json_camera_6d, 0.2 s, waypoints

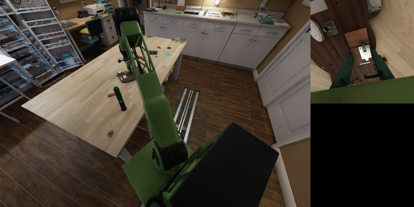R -288 -367 1175, 0 62 78, -50 -68 54, 50. Base. Camera 710, 0 -63 -78
{"arm": {"position": [-0.288, -0.367, 1.175], "rotation": [-0.867, 0.391, -0.309, -0.498, -0.677, 0.542], "gripper": 0.050}, "base": [0.000, 0.000, 0.000]}

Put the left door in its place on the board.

{"arm": {"position": [-0.288, -0.364, 1.178], "rotation": [-0.867, 0.390, -0.309, -0.498, -0.677, 0.542], "gripper": 0.045}, "base": [0.000, 0.000, 0.000]}
